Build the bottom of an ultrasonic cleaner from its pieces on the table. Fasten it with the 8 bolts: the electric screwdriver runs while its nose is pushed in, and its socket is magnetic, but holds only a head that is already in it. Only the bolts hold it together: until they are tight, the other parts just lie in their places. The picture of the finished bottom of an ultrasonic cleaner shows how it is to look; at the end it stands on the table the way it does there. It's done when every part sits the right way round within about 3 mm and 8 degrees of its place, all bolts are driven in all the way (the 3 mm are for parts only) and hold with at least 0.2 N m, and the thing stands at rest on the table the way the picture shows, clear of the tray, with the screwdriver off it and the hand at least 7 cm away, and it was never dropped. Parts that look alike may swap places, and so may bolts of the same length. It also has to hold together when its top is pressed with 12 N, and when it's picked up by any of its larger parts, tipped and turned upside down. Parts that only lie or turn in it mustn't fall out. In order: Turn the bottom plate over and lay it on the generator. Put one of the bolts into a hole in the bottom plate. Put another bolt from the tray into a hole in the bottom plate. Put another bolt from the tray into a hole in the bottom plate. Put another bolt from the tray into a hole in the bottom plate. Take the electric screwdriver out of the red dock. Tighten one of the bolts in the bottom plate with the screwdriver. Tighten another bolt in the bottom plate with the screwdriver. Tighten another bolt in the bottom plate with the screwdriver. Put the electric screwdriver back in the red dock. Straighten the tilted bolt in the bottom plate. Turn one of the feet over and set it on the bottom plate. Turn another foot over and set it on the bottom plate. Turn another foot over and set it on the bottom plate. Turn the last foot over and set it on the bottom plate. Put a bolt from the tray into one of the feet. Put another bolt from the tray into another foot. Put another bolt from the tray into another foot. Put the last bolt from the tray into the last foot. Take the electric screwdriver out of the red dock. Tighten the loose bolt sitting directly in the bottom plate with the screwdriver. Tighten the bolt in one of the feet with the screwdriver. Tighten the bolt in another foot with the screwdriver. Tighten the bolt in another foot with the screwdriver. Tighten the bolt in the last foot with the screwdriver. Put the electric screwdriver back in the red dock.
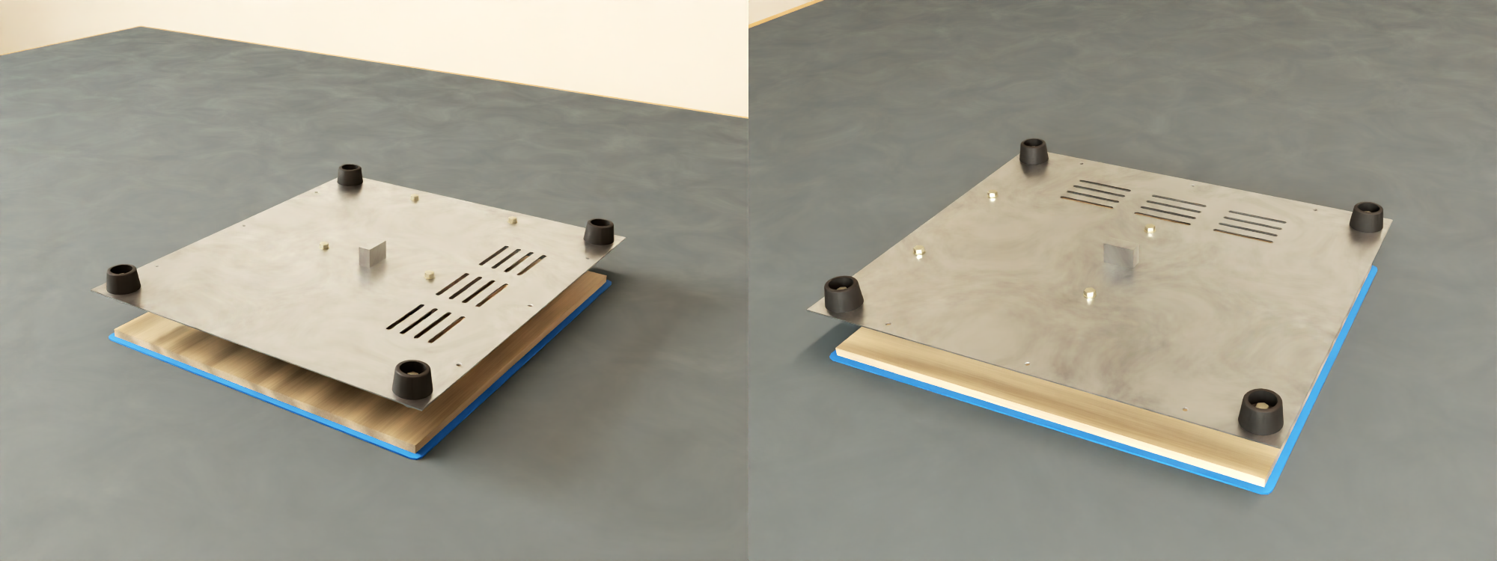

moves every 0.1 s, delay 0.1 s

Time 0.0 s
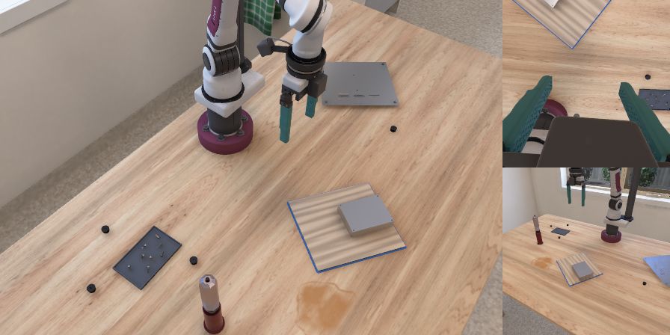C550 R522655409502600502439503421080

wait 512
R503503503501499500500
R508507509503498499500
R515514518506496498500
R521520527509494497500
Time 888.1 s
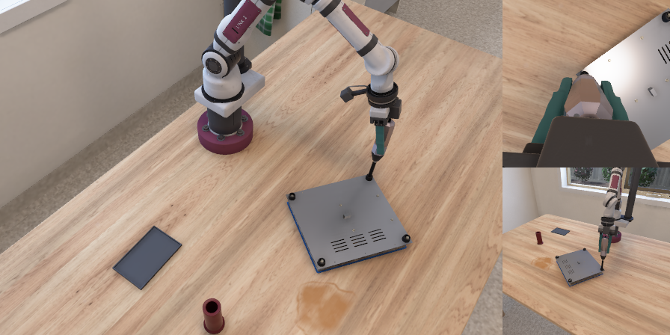C550 R582702438524597493461502408033

hold
hold
hold
hold
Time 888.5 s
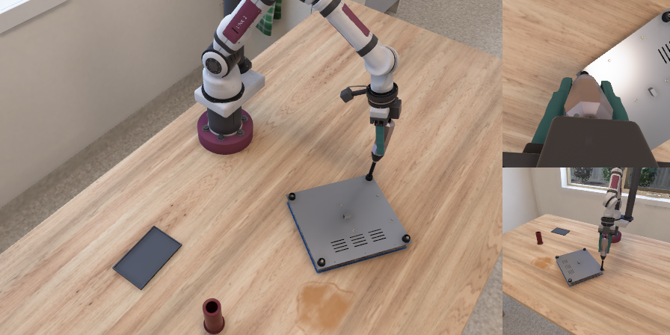C550 R582702438524597493461502408033

hold
R500505500
hold
hold
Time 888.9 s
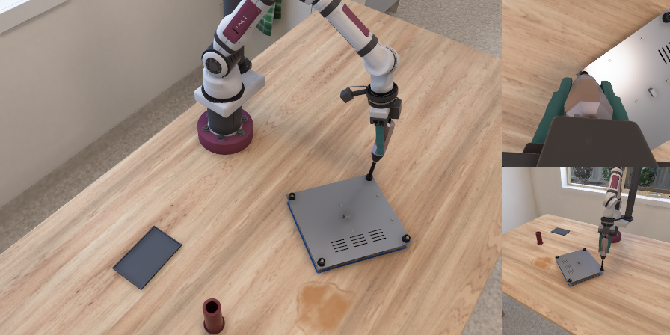C550 R582702438524597493462502408033

R500504500
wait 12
R500502500
R500495500
R501488496500501500500
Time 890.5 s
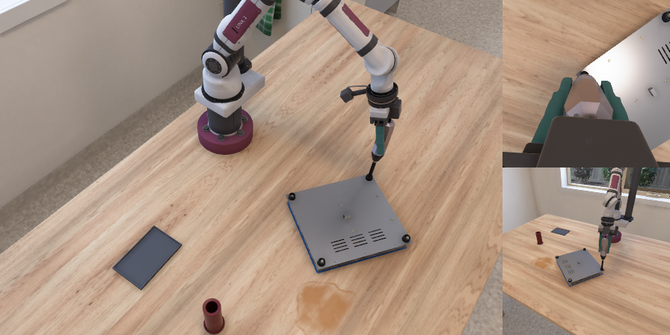C550 R582701438524597493461502408033

R506485484500504500500
R510483470500508501500
R513487459500510502500
R515491454500512501500
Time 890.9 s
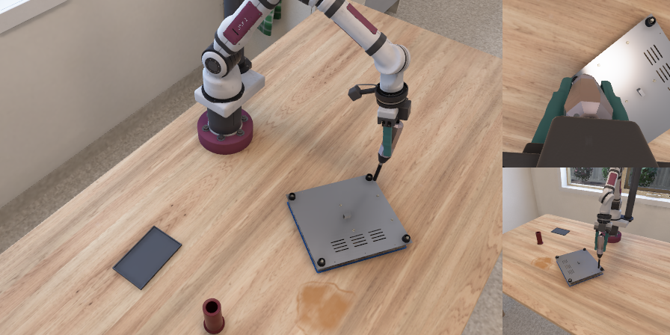C550 R585696430521597492455503411033

R516493452499512500500
R517494451499512500500
R516494451499512499500
R515495453498513498500
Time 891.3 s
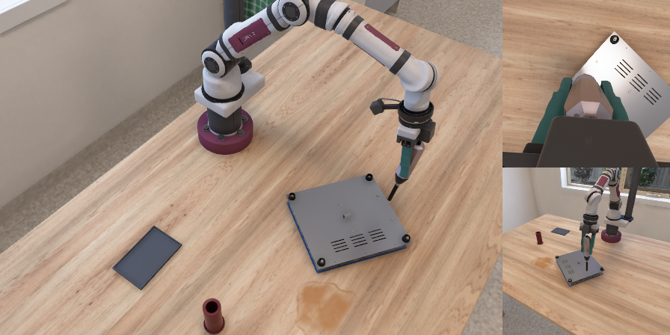C550 R591693408518598489439503421033

R514495455498512498500
R512496459498510498500
R508499469498508498500
R504501480498505498500
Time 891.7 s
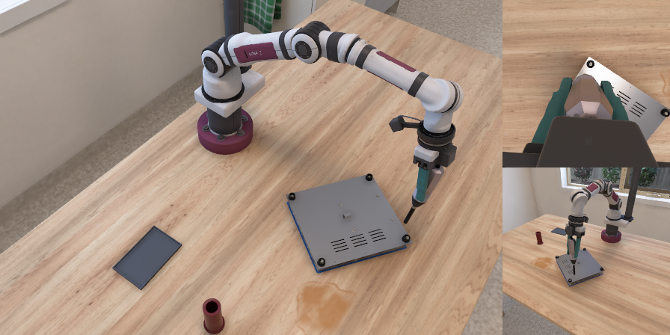C550 R595692394518597486429503430033

R502500490
R501499497499501499500
hold
hold
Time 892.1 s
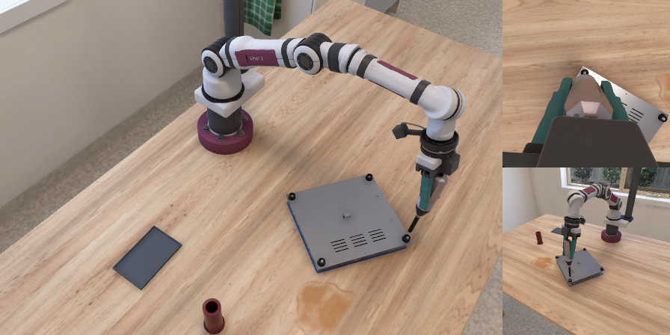C550 R596693390519597483426503433033

hold
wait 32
R500501499
R501505497
R501507497
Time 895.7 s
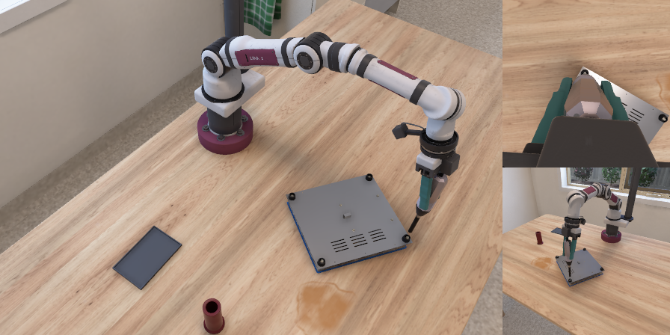C550 R596694390519597483426503433033

R501507499
R500506500
R500505500
R500504500
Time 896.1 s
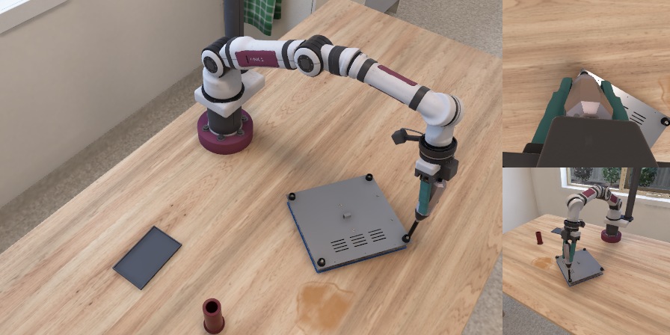C550 R596697389519597483426503433033

R500504501
R500502501
R500500500
hold
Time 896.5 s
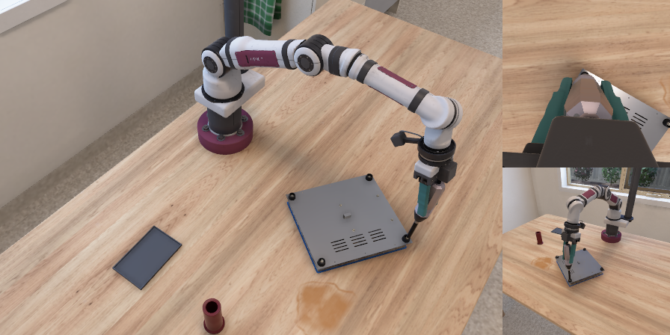C550 R596698389519597483426503433033

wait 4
R500500500
hold
R500501500
hold
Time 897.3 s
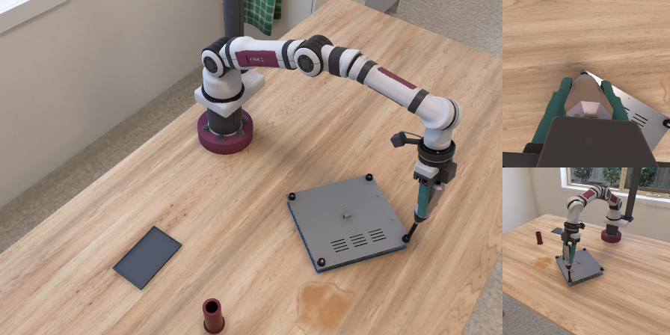C550 R597699389519597483426503433033

R500501501
hold
R499501500
R499501500
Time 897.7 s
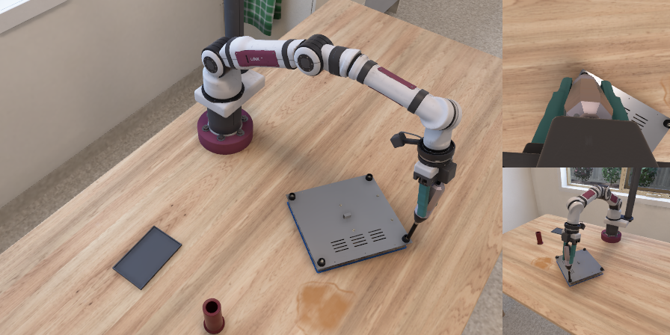C550 R597699389519597483426503433033

hold
hold
R500500500
hold
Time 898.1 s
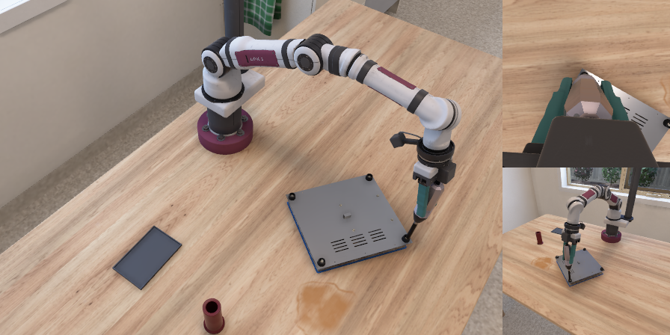C550 R596699389519597483426503433033

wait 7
R499499501
hold
R499499501
R499499501
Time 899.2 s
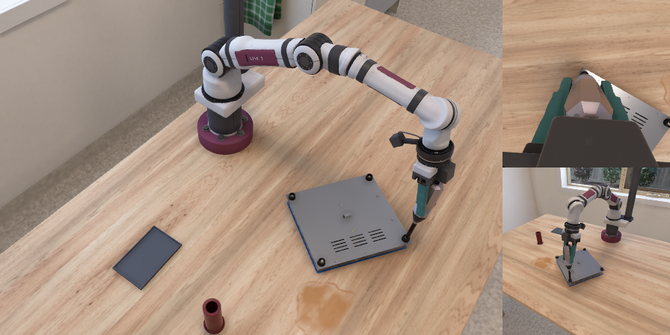C550 R596699390519597483426503433033

hold
hold
hold
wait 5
R501500499
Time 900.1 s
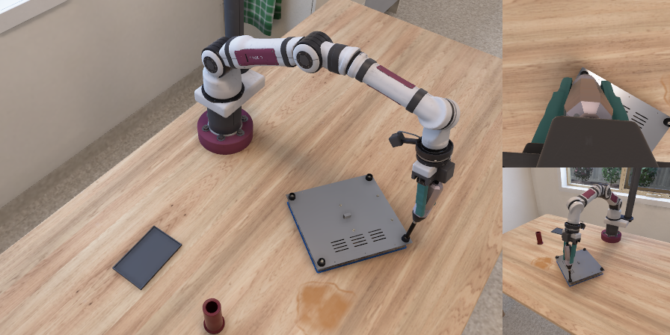C550 R596699390519597483426503433033

R503500498
R503501499
R502501501
R500500502
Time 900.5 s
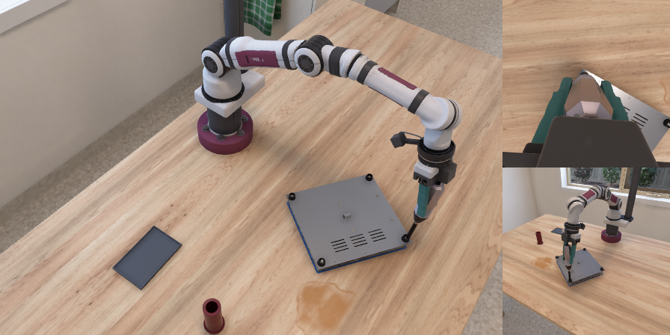C550 R597699390518597483426502433033

R499500502
R498500501
R497500500
R498500499
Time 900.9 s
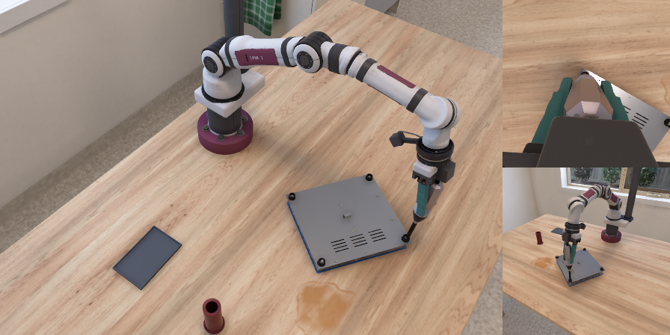C550 R596699390519597483426502433033

R499499498
R500499498
R501500498
hold
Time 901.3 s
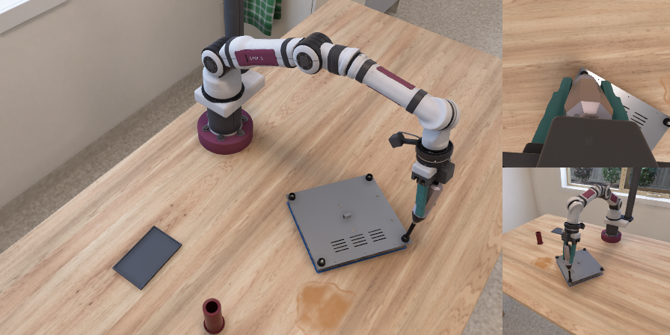C550 R596699390518597484426503433033

R501500501
hold
R500500501
hold
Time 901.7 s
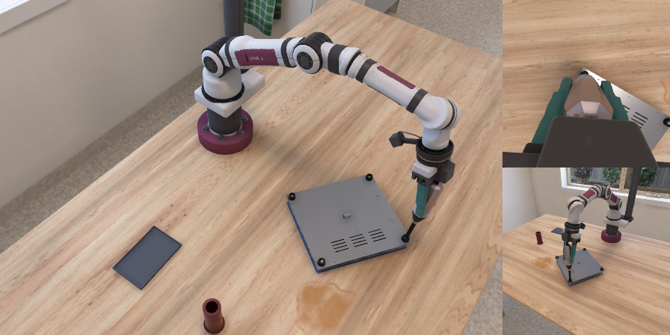C550 R596699390518597483426502433033

hold
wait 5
R501499500
R500496500500499500500
R500492500500498500500
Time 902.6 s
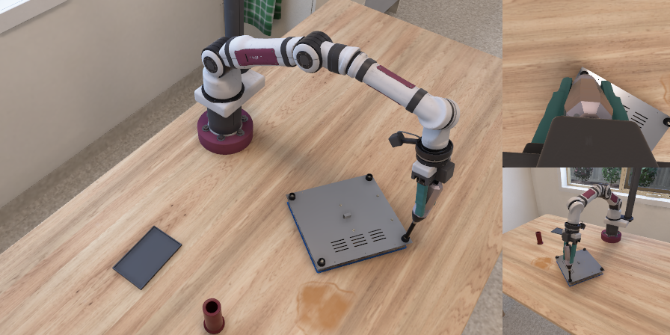C550 R596699390518597483426502433033

R500491500500494500500
R500492500500489500500
R501492500500484500500
R502491500500481500500
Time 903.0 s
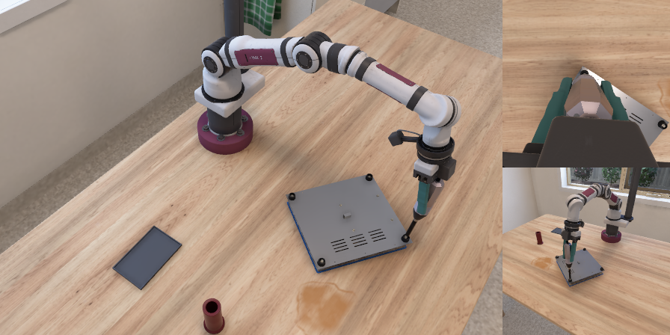C550 R596696390520597486434502425033

R501491501500481500500
R501492501500482500500
R501493501500486500500
R500496501500491500500
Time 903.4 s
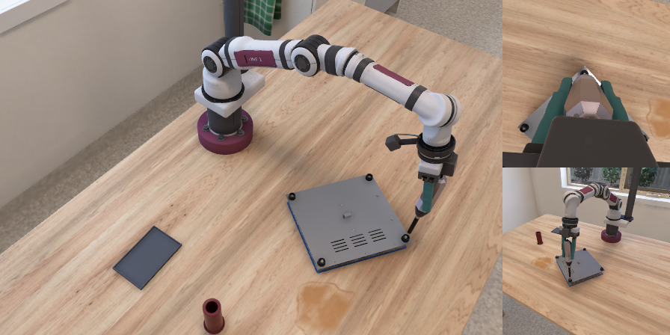C550 R597693389523597491454502411033

hold
R500498500
R500498500500500500500
hold
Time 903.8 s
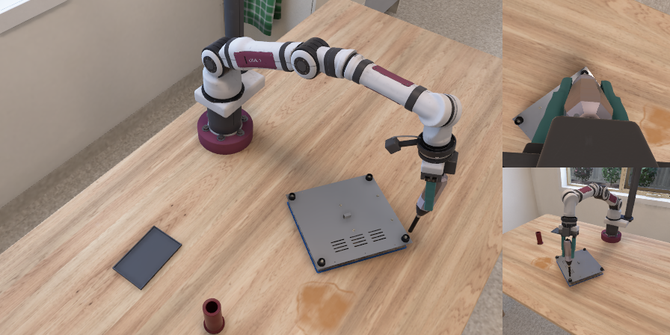C550 R597692390524597493461502408033

hold
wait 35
R499500500
R498502500
R497504500
